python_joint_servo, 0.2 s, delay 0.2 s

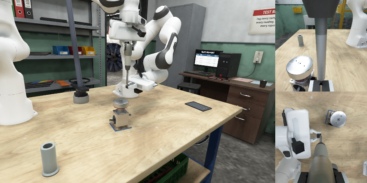R joints 49 -1 7 114 0 67 56, 366 96 369, 0 0 -100, 0 -100 0, 37. L joints -73 44 81 160 81 38 15, 366 108 173, 0 -99 -16, -100 0 0, 2. Camera 1004 -402 389, -71 64 -28, 66 75 5
right.servo_j([0.859, -0.021, 0.120, 1.996, 0.003, 1.168, 0.977])
right.gripper.move(0.037)
left.servo_j([-1.281, 0.774, 1.409, 2.787, 1.410, 0.656, 0.259])
left.gripper.move(0.002)

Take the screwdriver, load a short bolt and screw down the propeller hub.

right.servo_j([0.860, -0.020, 0.120, 1.999, 0.003, 1.165, 0.976])
right.gripper.move(0.027)
left.servo_j([-1.312, 0.763, 1.445, 2.796, 1.411, 0.664, 0.278])
left.gripper.move(0.017)
